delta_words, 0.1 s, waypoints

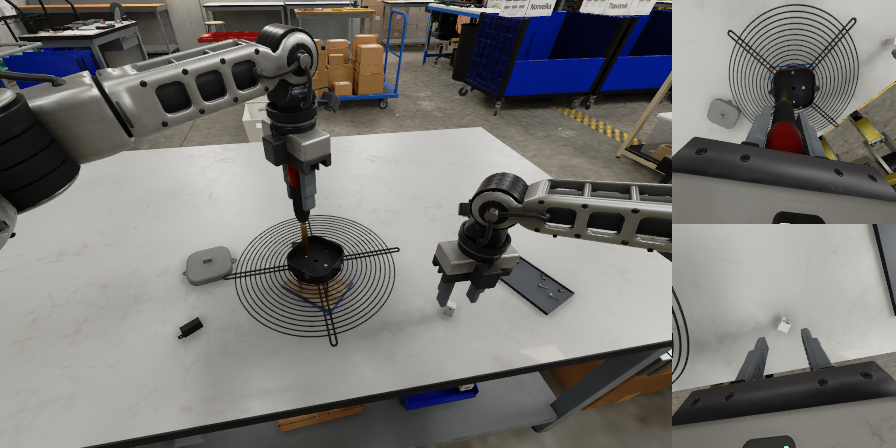R 218 434 317, 0 100 -1, 99 0 15, 47. L -59 279 406, 1 100 0, 64 0 -77, 35. Base. Head 0 40. Camera 1258, 0 64 77, 100 0 0

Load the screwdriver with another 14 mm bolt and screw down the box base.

R right 0 tipaway 0 L down 4 tipaway 0 close 10 B500500500 E495500
